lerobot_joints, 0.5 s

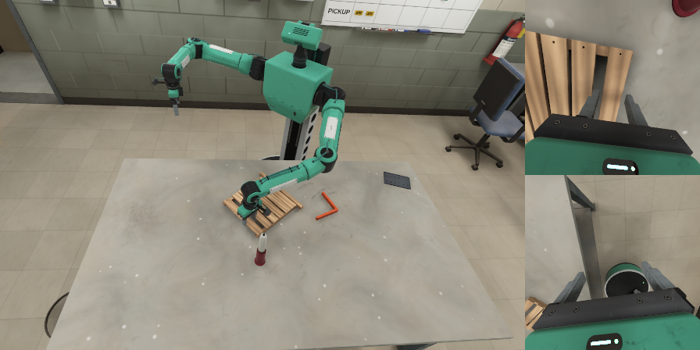R joints 111 68 -103 99 -81 95 -106, 558 -442 252, -1 0 -100, -69 -73 0, 106. L joints 78 25 -85 54 82 -83 -71, 768 243 44, 0 0 -100, 98 -17 0, 48. Torso joints 575. Base. Camera 1363 660 1127, -58 -36 -73, -59 80 8
{"right_j1.pos": 110.6, "right_j2.pos": 67.9, "right_j3.pos": -103.1, "right_j4.pos": 99.4, "right_j5.pos": -81.4, "right_j6.pos": 94.7, "right_j7.pos": -105.6, "right_grip.pos": 96, "left_j1.pos": 78.1, "left_j2.pos": 25.4, "left_j3.pos": -85.2, "left_j4.pos": 53.8, "left_j5.pos": 81.7, "left_j6.pos": -83.3, "left_j7.pos": -71.4, "left_grip.pos": 44, "t1.pos": 574.7, "forward.pos": 0.0, "left.pos": 0.0, "turn_left.pos": 0.0}

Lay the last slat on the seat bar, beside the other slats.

{"right_j1.pos": 110.6, "right_j2.pos": 67.9, "right_j3.pos": -103.1, "right_j4.pos": 99.4, "right_j5.pos": -81.4, "right_j6.pos": 94.7, "right_j7.pos": -105.7, "right_grip.pos": 96, "left_j1.pos": 79.2, "left_j2.pos": 24.3, "left_j3.pos": -83.4, "left_j4.pos": 53.4, "left_j5.pos": 81.1, "left_j6.pos": -85.7, "left_j7.pos": -53.1, "left_grip.pos": 44, "t1.pos": 574.7, "forward.pos": 0.0, "left.pos": 0.0, "turn_left.pos": 0.0}
